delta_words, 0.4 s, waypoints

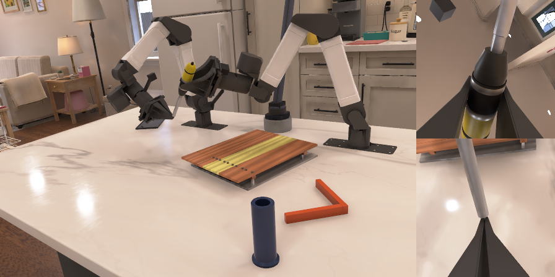R -154 299 1144, 63 66 -41, -62 11 -77, 1. L -91 183 1072, -92 -33 -23, 4 50 -86, 31. Camera 411, -3 32 95, 100 10 0

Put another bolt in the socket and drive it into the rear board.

R right 1 down 2 cw 1 tipleft 1 close 1 L right 1 down 2 ccw 1 close 5
